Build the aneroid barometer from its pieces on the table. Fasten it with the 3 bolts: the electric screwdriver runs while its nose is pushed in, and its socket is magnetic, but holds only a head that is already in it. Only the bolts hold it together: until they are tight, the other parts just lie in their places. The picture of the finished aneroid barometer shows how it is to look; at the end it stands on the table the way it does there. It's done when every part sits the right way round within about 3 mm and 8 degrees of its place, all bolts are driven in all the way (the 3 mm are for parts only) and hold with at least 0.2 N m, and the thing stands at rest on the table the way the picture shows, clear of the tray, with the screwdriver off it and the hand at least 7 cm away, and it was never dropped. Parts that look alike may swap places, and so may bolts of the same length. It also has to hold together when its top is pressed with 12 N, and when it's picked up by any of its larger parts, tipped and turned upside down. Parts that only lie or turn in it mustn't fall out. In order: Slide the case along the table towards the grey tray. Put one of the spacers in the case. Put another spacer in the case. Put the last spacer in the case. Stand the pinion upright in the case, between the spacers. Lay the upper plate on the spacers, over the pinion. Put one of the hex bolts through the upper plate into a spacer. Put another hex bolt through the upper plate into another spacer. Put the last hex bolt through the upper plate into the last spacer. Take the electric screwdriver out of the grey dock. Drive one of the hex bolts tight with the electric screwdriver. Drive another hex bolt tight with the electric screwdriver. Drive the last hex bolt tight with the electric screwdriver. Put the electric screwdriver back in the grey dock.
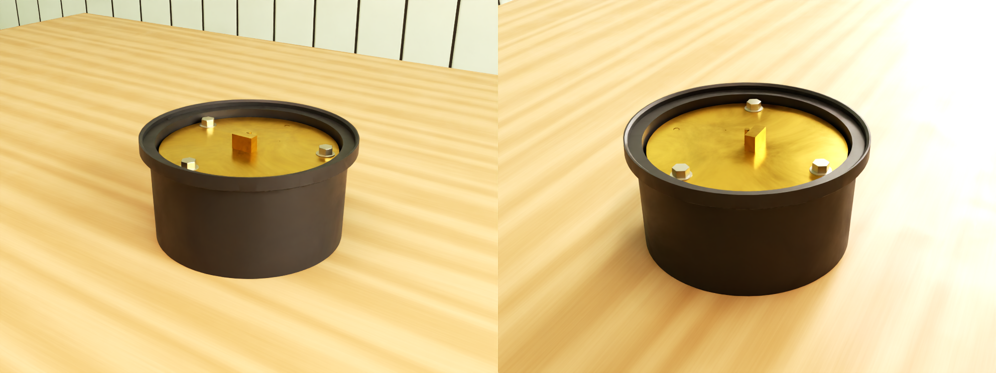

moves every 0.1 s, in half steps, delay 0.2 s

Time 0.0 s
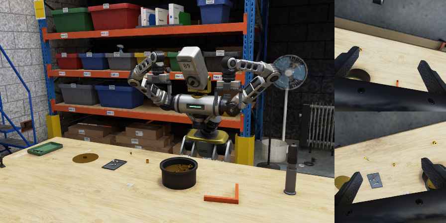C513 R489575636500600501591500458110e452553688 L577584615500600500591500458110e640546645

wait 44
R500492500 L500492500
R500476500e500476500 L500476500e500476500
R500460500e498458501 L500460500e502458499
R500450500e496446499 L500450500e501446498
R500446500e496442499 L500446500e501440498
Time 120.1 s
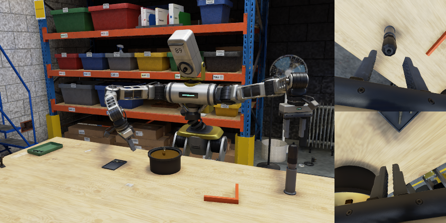C513 R449638606530594514458500591010e418572667 L622595521500600500400500491050e627556592

R453520503496520514500
R475510501498510507500
R489504499
R496502499
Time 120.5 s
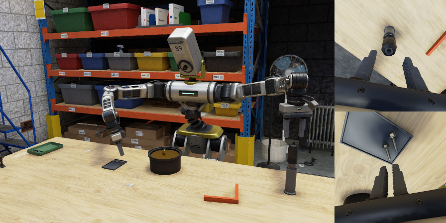C513 R438643607522597506473500596010e416573673 L622595521500600500400500491050e627556592

hold
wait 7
R500502500499500502500
R500504500499498502500
R500512500500496500500
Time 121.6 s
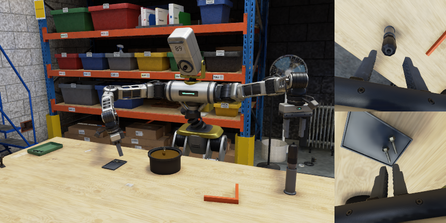C513 R438643607522597506473500596010e416573673 L622595521500600500400500491050e627556592

R502524501500494500500
R504532501499494502500
R505534503
R504528501
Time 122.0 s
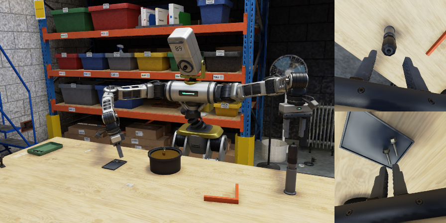C513 R438647607521598506470501595010e416575672 L622595521500600500400500491050e627556592

R504516499
R502506499
R500502500
hold
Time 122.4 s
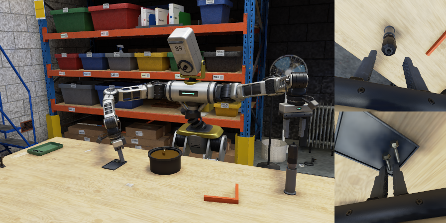C513 R439652607520598506469501595010e416577672 L622595521500600500400500491050e627556592

R500500500500500500490
hold
hold
hold
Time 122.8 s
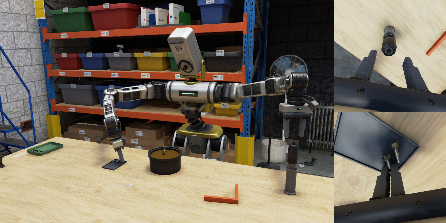C513 R439652607520598506469501595005e416577672 L622595521500600500400500491050e627556592

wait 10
R500496500
R500490500
R501476502500502500500
R504458505500506500500
R519456509500516500500
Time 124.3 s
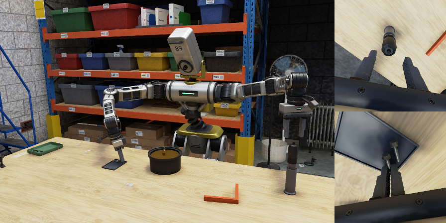C513 R439651607520598506469501595005e416576672 L622595521500600500400500491050e627556592

R541466511502532499500
R560488514501550498500
R573512515499564498500
R578528518500568500500
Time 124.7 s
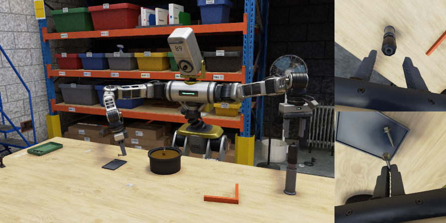C513 R445643609521598502487500599005e415573676 L622595521500600500400500491050e627556592

R578530518500568500500e501502496
R566526514499556498500
R547520512499540498500
R527516507500524500500
